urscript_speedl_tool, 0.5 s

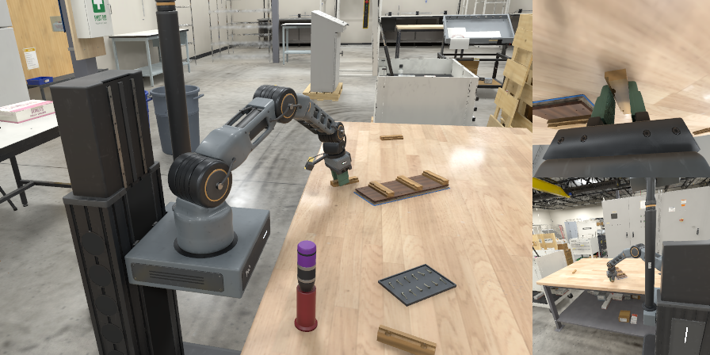R 252 591 1391, 23 97 10, -38 0 92, 24. Base. Camera 616, -1 38 92, 100 3 0

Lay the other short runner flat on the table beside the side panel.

speedl(in_tool([0.004, 0.000, 0.016, 0.00, 0.00, 0.00]), a=5)
rq_move(254)
set_base([0.000, 0.000, 0.000])
